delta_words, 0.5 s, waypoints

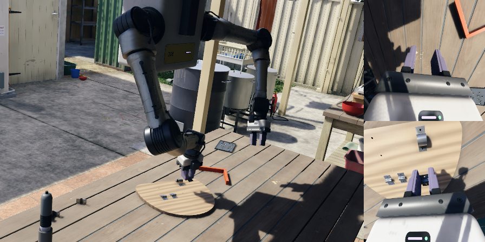R 119 716 1539, 0 98 21, 84 -11 52, 19. L 433 614 1753, 3 91 -42, -72 31 62, 36. Base. Camera 801, 4 30 95, 99 -13 0

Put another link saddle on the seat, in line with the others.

R left 23 down 19 near 4 tipnear 13 cw 3 close 19 L right 49 up 2 away 28 tipaway 24 ccw 2 tipleft 2 B500500500
